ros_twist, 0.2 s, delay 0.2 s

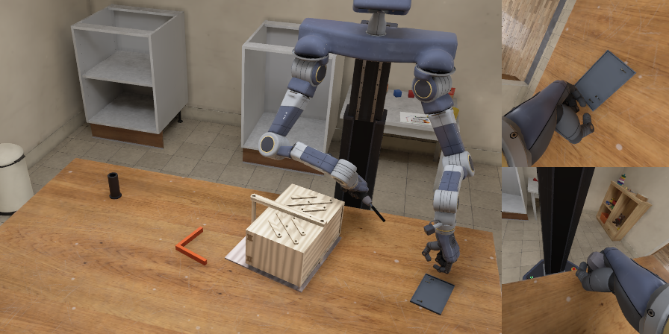R 210 -8 91, -21 -21 -95, -79 62 4, 0, tips 35 64 103, 20 39 67, 6 37 67, -9 33 63, -22 31 61. L 461 296 57, -20 -40 -89, -41 -79 45, 6, tips 18 -32 107, 18 -62 108, 6 -43 74, -10 -40 66, -22 -39 60. Base. Camera 1864 80 1230, -81 -23 -53, -28 96 2

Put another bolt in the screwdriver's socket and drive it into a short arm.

right_twist: {linear: {x: 0.000, y: 0.000, z: 0.000}, angular: {x: 0.00, y: 0.00, z: 0.00}}
right_gripper: {position: 0.000}
right_thumb: {thumb_x: 0.000, thumb_y: 0.000, thumb_z: 0.000}
right_index: {index_x: 0.000, index_y: 0.000, index_z: 0.000}
right_middle: {middle_x: 0.000, middle_y: 0.000, middle_z: 0.000}
right_ring: {ring_x: 0.000, ring_y: 0.000, ring_z: 0.000}
right_little: {little_x: 0.000, little_y: 0.000, little_z: 0.000}
left_twist: {linear: {x: 0.028, y: -0.010, z: -0.012}, angular: {x: 0.04, y: -0.52, z: -0.90}}
left_gripper: {position: 0.006}
left_thumb: {thumb_x: 0.000, thumb_y: 0.000, thumb_z: 0.000}
left_index: {index_x: 0.000, index_y: 0.000, index_z: 0.000}
left_middle: {middle_x: 0.000, middle_y: 0.000, middle_z: 0.000}
left_ring: {ring_x: 0.000, ring_y: 0.000, ring_z: 0.000}
left_little: {little_x: 0.000, little_y: 0.000, little_z: 0.000}
cmd_vel: {linear: {x: 0.000, y: 0.000}, angular: {z: 0.00}}
